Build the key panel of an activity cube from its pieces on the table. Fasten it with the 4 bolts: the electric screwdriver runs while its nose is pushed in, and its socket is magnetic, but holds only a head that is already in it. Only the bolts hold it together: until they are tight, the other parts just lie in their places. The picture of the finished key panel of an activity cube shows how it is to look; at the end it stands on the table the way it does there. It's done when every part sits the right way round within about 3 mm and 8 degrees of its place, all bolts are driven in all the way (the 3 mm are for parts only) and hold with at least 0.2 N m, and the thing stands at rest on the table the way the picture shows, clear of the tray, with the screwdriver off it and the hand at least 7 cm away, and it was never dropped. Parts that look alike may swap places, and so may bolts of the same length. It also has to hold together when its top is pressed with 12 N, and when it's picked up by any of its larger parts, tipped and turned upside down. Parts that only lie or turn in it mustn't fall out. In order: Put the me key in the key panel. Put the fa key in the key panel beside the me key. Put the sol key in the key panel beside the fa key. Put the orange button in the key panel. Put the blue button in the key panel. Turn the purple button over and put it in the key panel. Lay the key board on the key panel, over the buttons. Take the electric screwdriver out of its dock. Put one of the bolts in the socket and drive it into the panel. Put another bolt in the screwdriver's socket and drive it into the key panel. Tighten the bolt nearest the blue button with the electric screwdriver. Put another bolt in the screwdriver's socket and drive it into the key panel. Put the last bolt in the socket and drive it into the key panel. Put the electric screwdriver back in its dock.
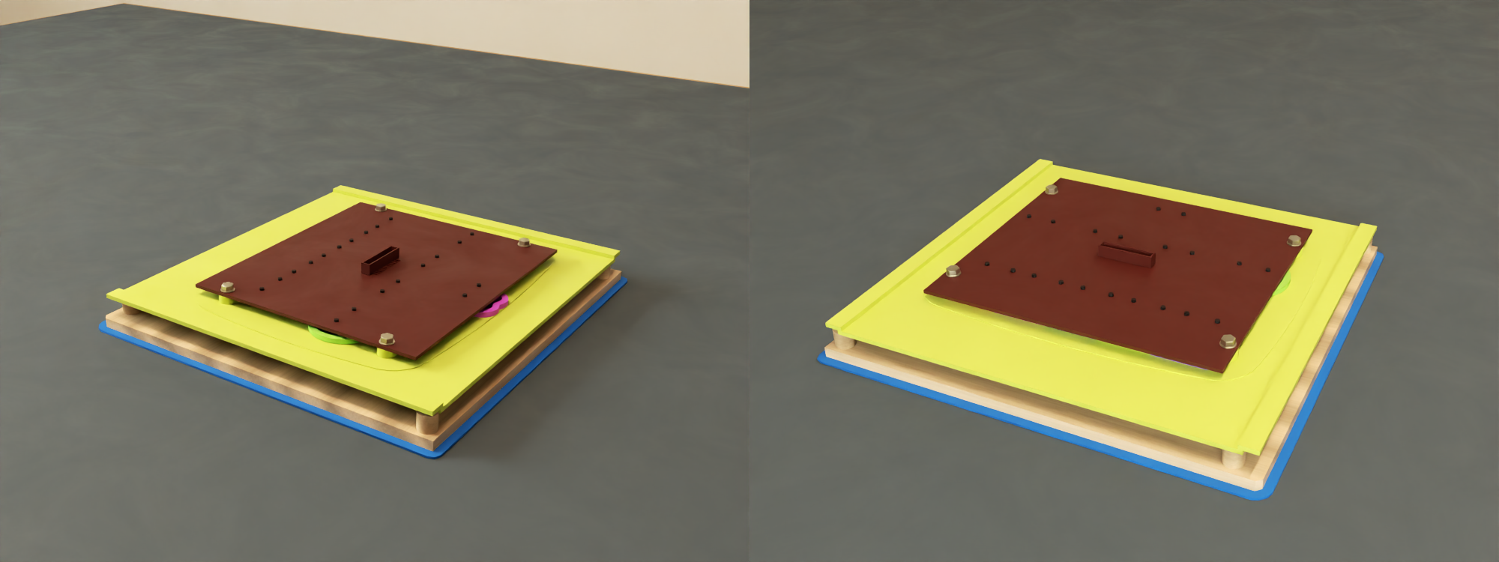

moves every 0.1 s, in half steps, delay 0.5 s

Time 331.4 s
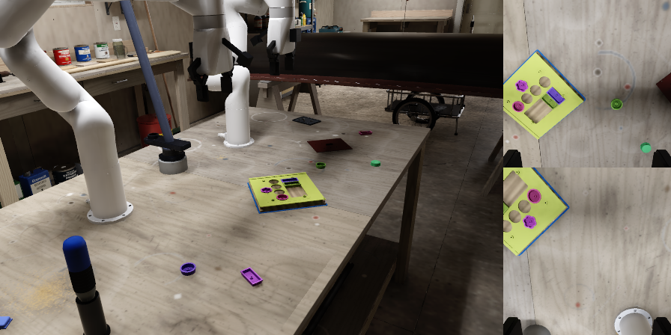C523 R474559494500600500447500415089e369507481 L520558565500600500553501585089e488506666

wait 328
R499500498
R498504489500506500500
R496512477500514500496
R494522457500526500500
R490528439500538500492
R483536420500546500500
R477538414500548500497
R471538410500548500500
R465536409499548498497
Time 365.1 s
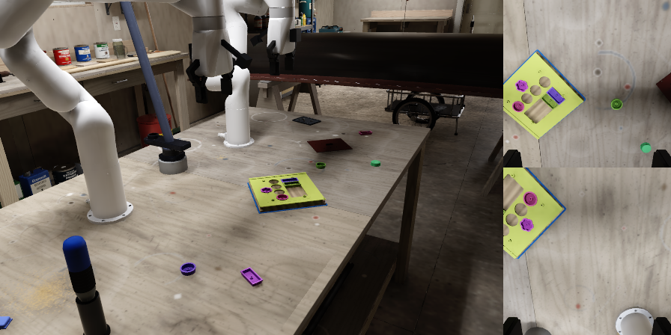C523 R473561491500600500441500419089e367507482 L520558565500600499553501585089e488506666

R459534410499546498500
R454532413500542500500
R447530417500540500497
R442530420498540501494
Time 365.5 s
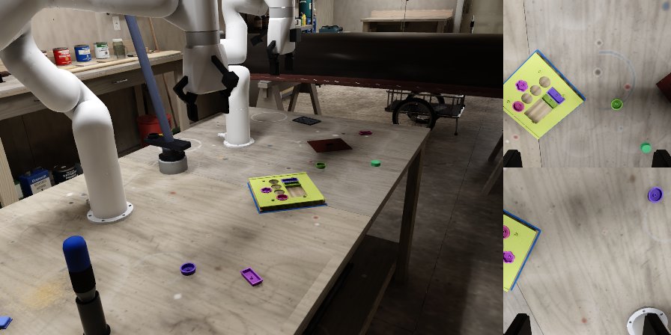C523 R469568474500600500418500443078e363508484 L520558565500600499553501585089e488506666

R436530426498538501500
R431528429497538499500e473512518
R429528435499538498497
R428530440500538500494
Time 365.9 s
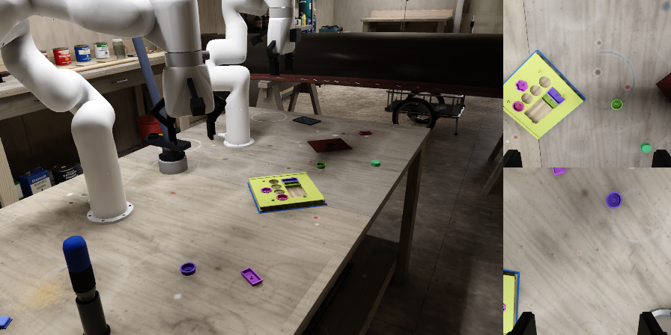C523 R460575455500600501404501473072e358510488 L520558565500600499553501585089e488506666

R423530443500538500500
R422526450498536501500
R415530455498540501497
R419530461498540501494
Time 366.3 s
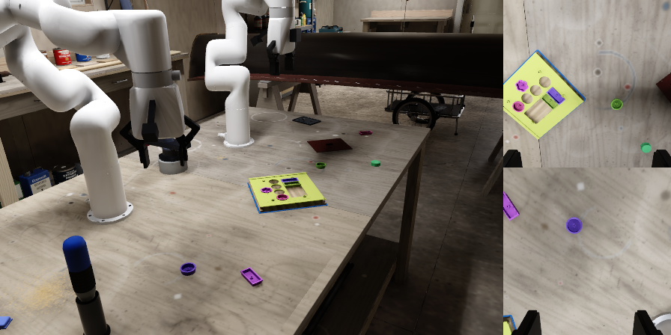C523 R446582439501600500400501502066e353512493 L520558565500600499553501585089e488506666

R416532468500542500500
R415534473500544500496
R411536475498546501500
R411540478498550501497
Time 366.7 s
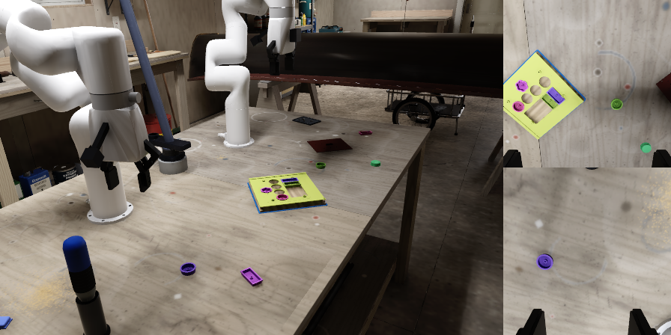C523 R429588428500600500405500530060e350514499 L520558565500600499553501585089e488506666

R411542475500552500500
R411542471500554500496
R421540460498550501500e524484490
R425538451498550501497
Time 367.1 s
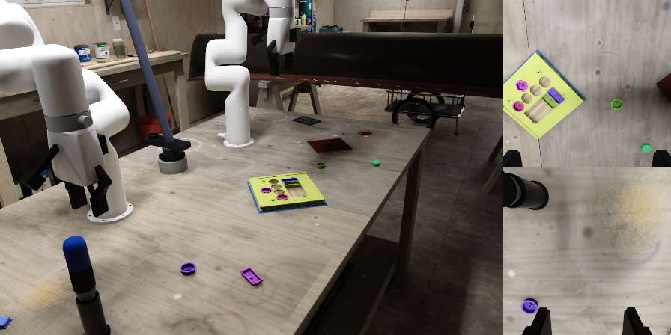C523 R411595421501600500419500559052e349515507 L520558565500600499553501585089e488506666

R431538445500548500500
R432536440500548500500
R441536442498542501500
R447534445497538502496e538488438
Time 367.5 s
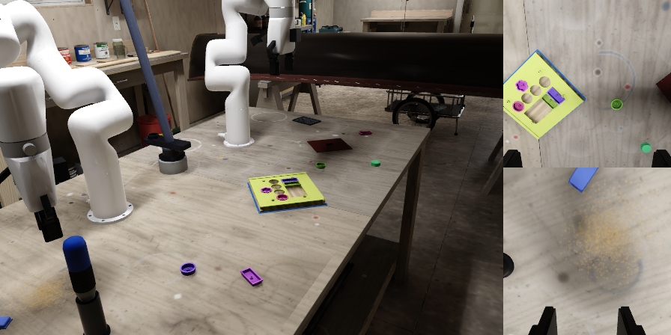C523 R392604415500600500448500585043e353512508 L520558565500600499553501585089e488506666

R462532459497528502500
R474528471498518501500
R491520484497508499500
R499512494
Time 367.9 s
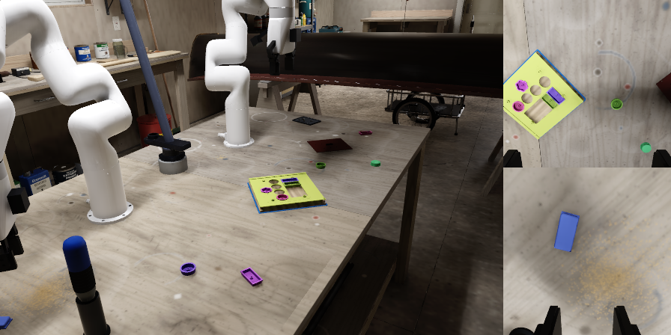C523 R377613403501600501481499598040e363506496 L520558565500600499553501585089e488506666

R503506498498500501500
R502502499
hold
hold
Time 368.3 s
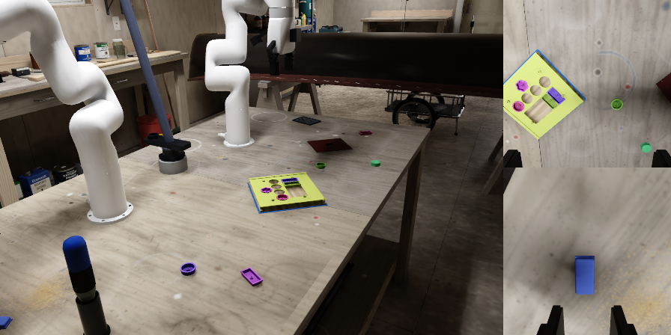C523 R370619396500600501500499600036e364507488 L520558565500600499553501585089e488506666

hold
hold
L496504500500498504500
L484510500502494511500e490496492
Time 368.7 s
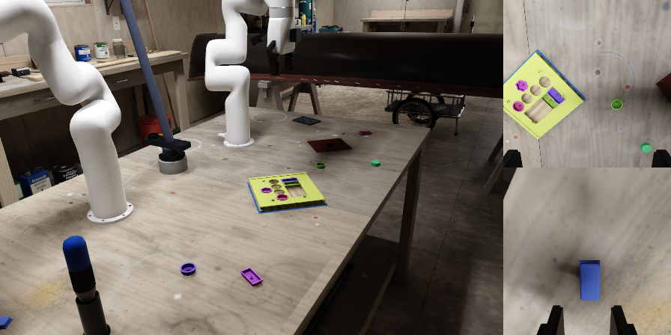C523 R370620395500600500500500600036e365507488 L520558565500600499553501585089e488506666

L473518497505490516500e481492483
L462526494504486523500e477490476
L453532491505480532500e473488470
L447534485504476539500e472488461
L444536475503472545500e475488454
L446534467503464552500e480488447
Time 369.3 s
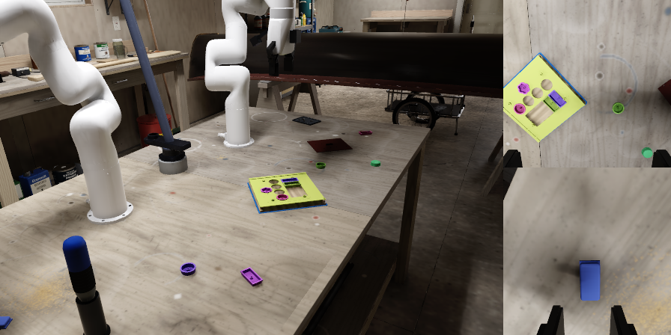C523 R370620395500600500500500600036e365507488 L518560565495600500551503586089e486505665

L450530455499460558500e486490441
L464522442497454562500e496492438
L482514434493450564500e508494438
L501504427489446564500
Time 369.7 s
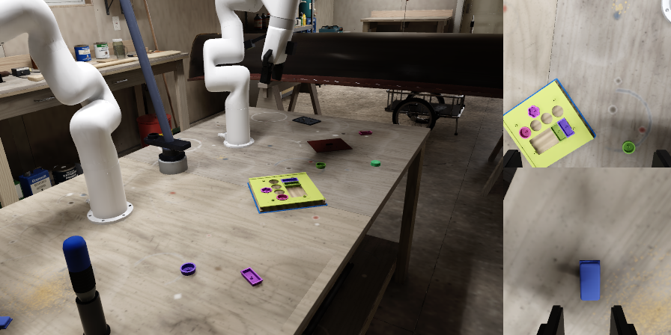C523 R370620395500600500500500600036e365507488 L508566563471596501536510593089e481502657

L526498425486444564500e527500447
L552490426484442560500
L570486434482442557500
L587484442480442553500
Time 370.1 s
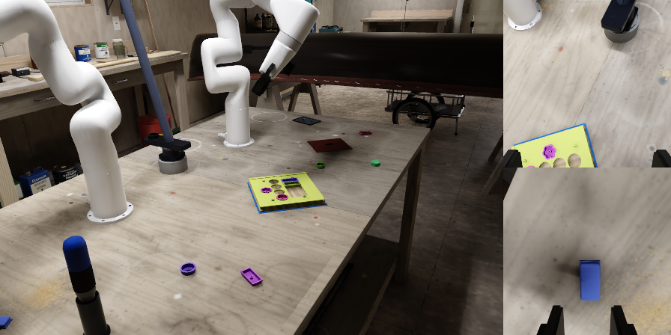C523 R370620395500600500500500600036e365507488 L499572552436576487500517599089e480501644

L595486456481446546500
L594486470483454538500
L585490483484460532500e534506494
L567492491486468524500
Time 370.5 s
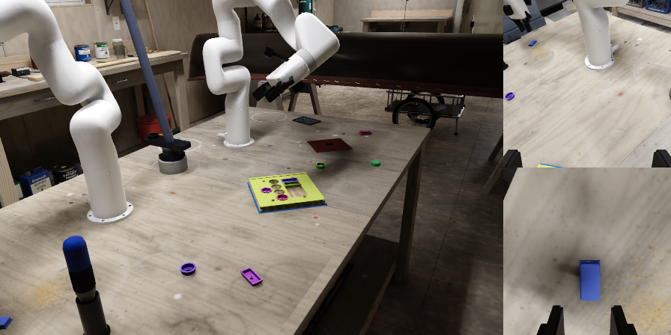C523 R370620395500600500500500600036e365507488 L508570535423536448449514585089e487501634

L546494496491478517500
L524496498495490507500
hold
L502500499
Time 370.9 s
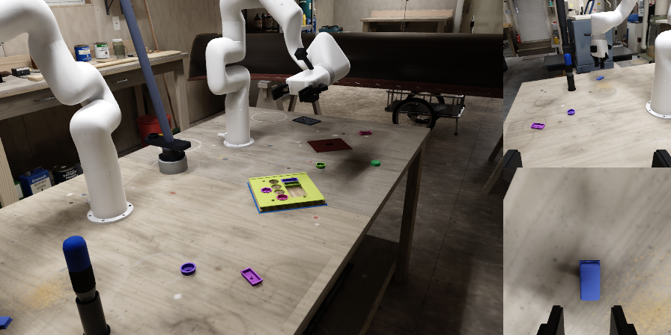C523 R370620395500600500500500600036e365507488 L525568528437510423423505564089e495503630

hold
hold
hold
hold
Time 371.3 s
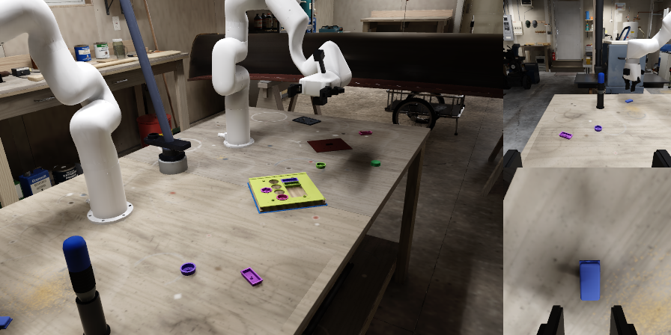C523 R370620395500600500500500600036e365507488 L533567527447500415415500553089e497503630

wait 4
R500502500
R501510502
R501522502
R502540503500498500500
R504552502
R505558504500498500500
R503552501
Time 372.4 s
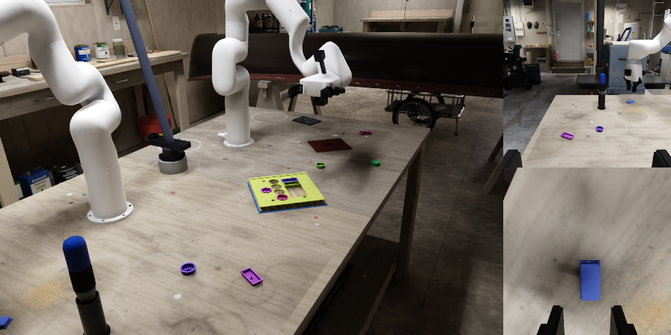C523 R370621395500600500500500600036e364507487 L533567527447500415415500553089e497503630

R501542502
R502528499498498501500
R500516500
R500510500
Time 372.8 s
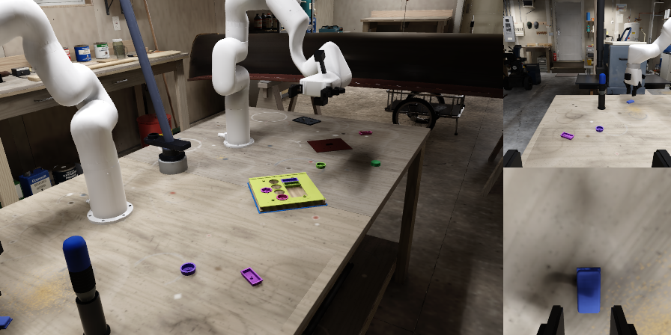C523 R370630396500600500499500600036e360511482 L533567527447500415415500553089e497503630

R500504500
hold
hold
hold
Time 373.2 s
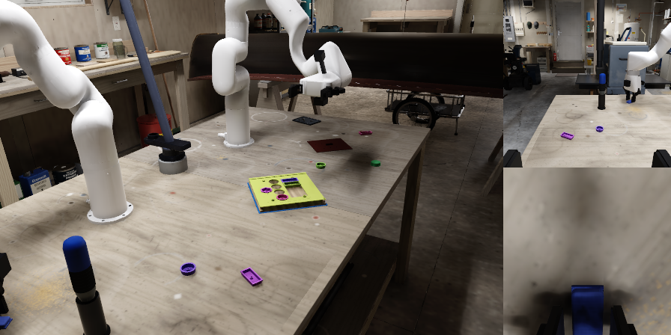C523 R371638396500600500498500600036e356514478 L533567527447500415415500553089e497503630

hold
hold
hold
hold
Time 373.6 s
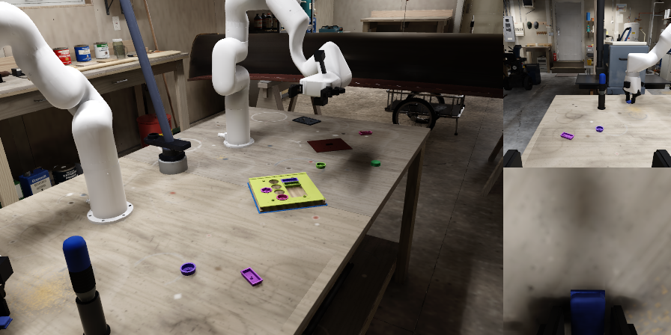C523 R371639396500600500498500600036e356514478 L533567527447500415415500553089e497503630

hold
R500500500500500500483
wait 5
R500500500500500500493
R500500500500500500504
hold
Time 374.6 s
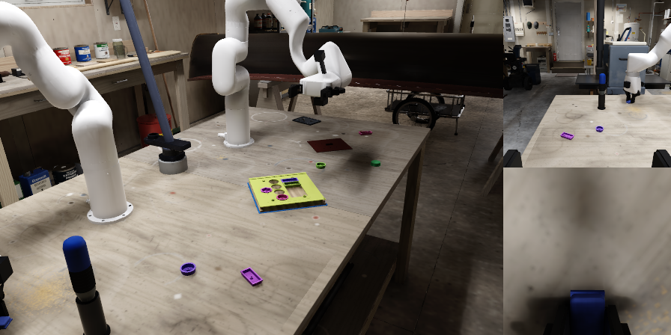C523 R371639396500600500498500600024e356514478 L533567527447500415415500553089e497503630

hold
hold
hold
hold
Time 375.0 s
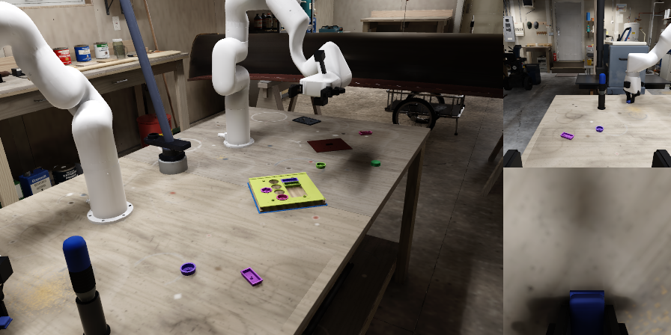C523 R371639396500600500498500600024e356514478 L533567527447500415415500553089e497503630

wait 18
L500500500500500500497
R500494500
R500486500 L500500500500500500488
R501472502e518486515
R505460504502500499500 L500500500500500500486
R511444507505502497500
R521432516507504496500 L500500500500500500492
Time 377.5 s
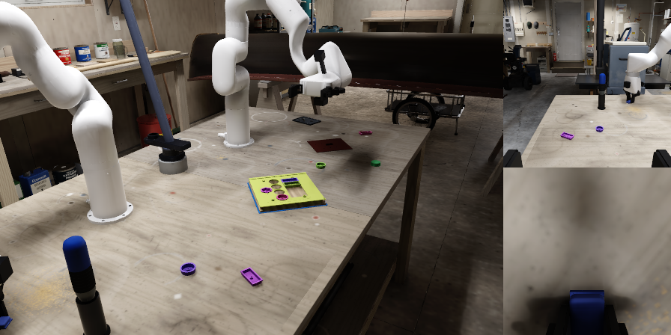C523 R371638396500600500498500600024e356514478 L533567527447500415415500553086e497503630

R531418521509504495500
R538414529512504493500
R542414531514504492500
R545412534514504492500
